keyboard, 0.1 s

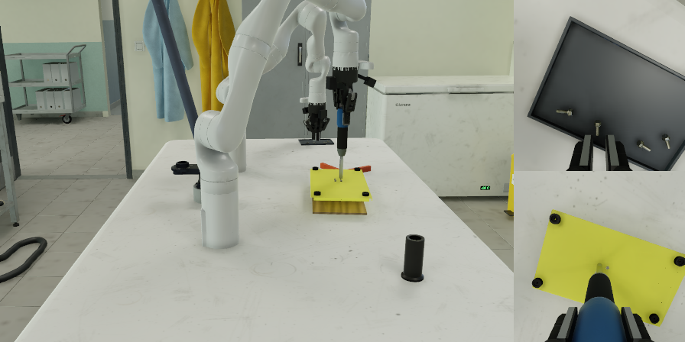R 257 286 1579, 0 100 1, 23 1 -97, 37. L 256 499 2295, 0 100 0, 87 0 49, 11. Camera 1303, 0 28 96, 100 1 0

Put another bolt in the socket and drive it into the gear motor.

R> s1 x37
